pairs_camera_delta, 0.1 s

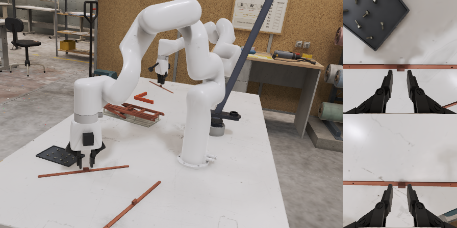R -72 -238 2186, -9 94 34, -58 -33 75, 30. L -292 158 1063, -10 93 35, 92 -5 40, 30. Camera 593, 10 -93 -35

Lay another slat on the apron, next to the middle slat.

R: position x=-3 y=+4 z=+2 rotation rx=+0.4 ry=-0.1 rz=+0.2 | L: position x=+0 y=+0 z=+0 rotation rx=+0.0 ry=-0.1 rz=-0.1
